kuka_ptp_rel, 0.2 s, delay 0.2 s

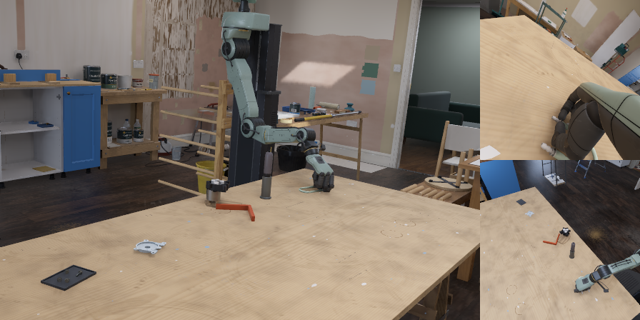R joints -81 19 81 -7 -64 13, 189 627 -1, 0 1 -100, 36 93 1, 0, tips 22 44 128, 25 68 130, 8 53 79, -14 50 71. Torso joints 624. Base. Camera 2166 1680 615, -77 -59 -22, -62 78 7

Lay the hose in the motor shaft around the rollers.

PTP_REL {A1 -0.03, A2 0.12, A3 1.78, A4 0.09, A5 -1.86, A6 -0.24}
SET_ring({ring_x 0.0, ring_y 0.7, ring_z -0.9})
